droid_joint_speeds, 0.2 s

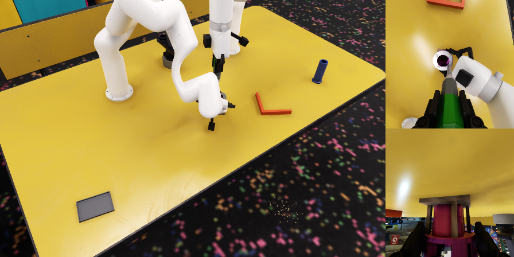R joints 35 33 -19 113 58 78 29, 417 -37 812, -53 59 -60, -74 -67 0, 72. L joints 39 9 9 102 -2 68 115, 419 -51 1016, 2 0 -100, 92 -40 2, 28. Camera 1148 -681 1674, -56 40 -73, 57 82 1

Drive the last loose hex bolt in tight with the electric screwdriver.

[0.00, 0.00, 0.00, 0.00, 0.00, 0.00, 0.00, 0.31, 0.00, 0.00, 0.00, 0.00, 0.00, 0.00, 0.00, 1.00]
